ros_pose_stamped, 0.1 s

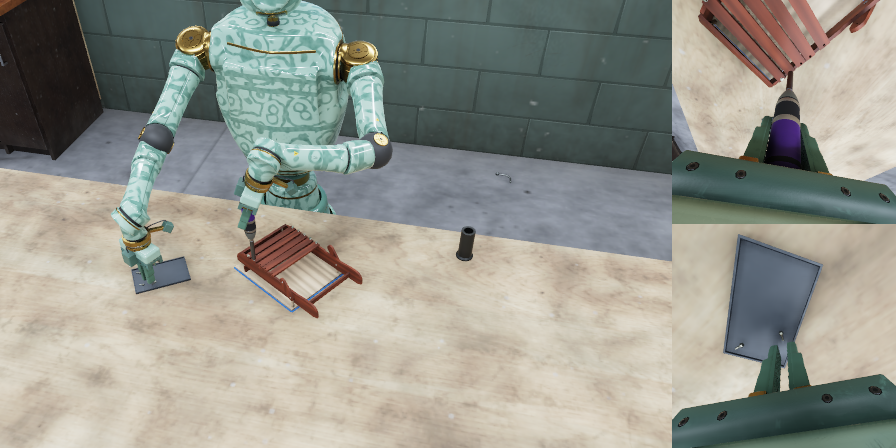R 624 -217 39, 0 0 -100, 44 90 0, 10. L 532 40 209, 3 -34 -94, 100 8 1, 32. Base. Camera 1659 533 1214, -74 -17 -65, -22 98 0
right_pose: {position: {x: 0.6242, y: -0.2165, z: 0.0391}, orientation: {x: -0.227, y: -0.974, z: -0.001, w: 0.002}}
right_gripper: {position: 0.0105}
left_pose: {position: {x: 0.5318, y: 0.0402, z: 0.2089}, orientation: {x: 0.669, y: 0.722, z: -0.116, w: 0.131}}
left_gripper: {position: 0.0318}
base: {forward: 0.0000, left: 0.0000, turn_left: 0.000}

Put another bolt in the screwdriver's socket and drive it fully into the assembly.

right_pose: {position: {x: 0.6247, y: -0.2165, z: 0.0387}, orientation: {x: -0.227, y: -0.974, z: 0.000, w: 0.002}}
left_pose: {position: {x: 0.5319, y: 0.0402, z: 0.2056}, orientation: {x: 0.669, y: 0.722, z: -0.117, w: 0.130}}
left_gripper: {position: 0.0005}
